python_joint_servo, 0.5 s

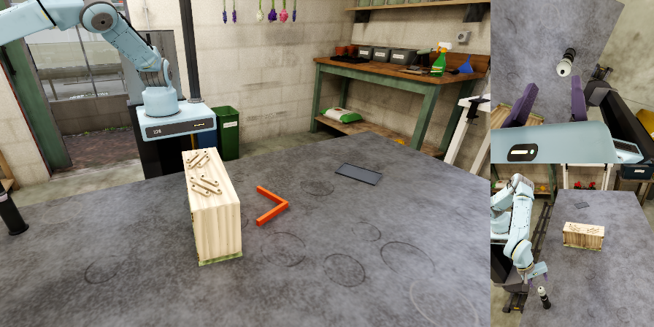R joints 22 54 -57 79 34 68 136, 453 -511 295, 13 -22 -97, -87 -50 0, 56. Torso joints 586. Base. Camera 1273 -111 521, -81 34 -48, 40 92 -2
arm.servo_j([0.392, 0.936, -0.990, 1.387, 0.587, 1.179, 2.369])
arm.gripper.move(0.056)
torso.move(0.586)
base.move(0.000, 0.000, 0.000)

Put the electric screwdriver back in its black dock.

finish()
